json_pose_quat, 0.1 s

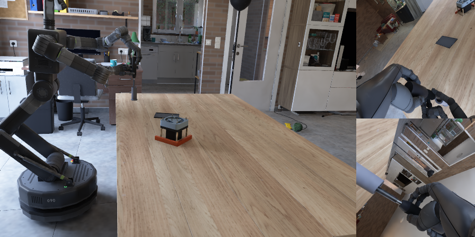R 526 117 199, 97 -25 1, 25 97 1, 22, tips 17 25 125, 31 62 125, 8 63 125, -10 43 56, -22 42 51. L 532 114 276, 0 0 -100, -87 49 0, 26, tips 16 -25 124, 24 -65 126, 7 -66 125, -10 -43 56, -22 -42 51. Base. Camera 427 -1956 536, 20 93 -31, 98 -19 5
{"right": {"position": [0.526, 0.117, 0.199], "rotation": [0.705, 0.090, 0.698, -0.086], "gripper": 0.022, "thumb": [0.017, 0.025, 0.125], "index": [0.031, 0.062, 0.125], "middle": [0.008, 0.063, 0.125], "ring": [-0.010, 0.043, 0.056], "little": [-0.022, 0.042, 0.051]}, "left": {"position": [0.532, 0.114, 0.276], "rotation": [0.001, -0.504, 0.864, -0.002], "gripper": 0.026, "thumb": [0.016, -0.025, 0.124], "index": [0.024, -0.065, 0.126], "middle": [0.007, -0.066, 0.125], "ring": [-0.010, -0.043, 0.056], "little": [-0.022, -0.042, 0.051]}, "base": [0.000, 0.000, 0.000]}

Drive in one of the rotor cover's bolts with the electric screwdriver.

{"right": {"position": [0.527, 0.116, 0.223], "rotation": [0.704, 0.087, 0.699, -0.089], "gripper": 0.008, "thumb": [0.018, 0.069, 0.103], "index": [0.020, 0.037, 0.113], "middle": [0.006, 0.047, 0.118], "little": [-0.021, 0.041, 0.052]}, "left": {"position": [0.532, 0.113, 0.304], "rotation": [0.001, -0.502, 0.865, -0.002], "gripper": 0.011, "thumb": [0.019, -0.067, 0.105], "index": [0.021, -0.042, 0.117], "middle": [0.005, -0.045, 0.115], "ring": [-0.010, -0.043, 0.055], "little": [-0.021, -0.042, 0.050]}}
